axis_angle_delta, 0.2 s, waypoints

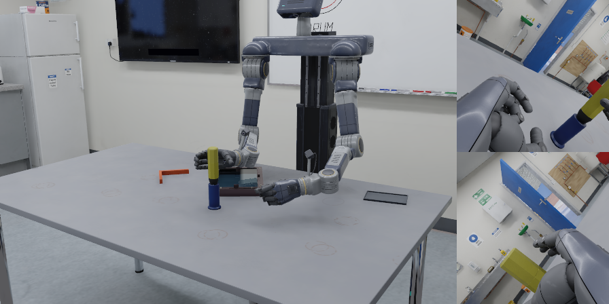R 632 -28 177, 86 50 5, 49 -86 16, 96, tips 15 -12 123, 21 106 124, 4 106 125, -13 107 121, -29 104 102. L 604 134 89, 9 -96 -25, -99 -7 -8, 13, tips 18 -27 107, 17 -67 108, 6 -44 74, -10 -40 66, -21 -39 60. Base. Camera 1880 950 602, -78 -57 -24, -59 81 -2

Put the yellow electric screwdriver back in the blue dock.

right position: -6.7 -6.1 1.0; rotation: -0.49 -0.87 -0.10 0.8; gripper: 9.6; thumb: 0.0 0.0 0.0; index: 0.0 0.0 0.0; middle: 0.0 0.0 0.0; ring: 0.0 0.0 0.0; little: 0.0 -0.1 0.1
left position: 0.1 0.0 0.0; gripper: 1.3; thumb: 0.0 0.0 0.0; index: 0.0 0.1 0.0; middle: 0.0 0.0 0.1; ring: 0.0 0.0 0.0; little: 0.0 0.0 -0.1
base: 0.0 0.0 0.0
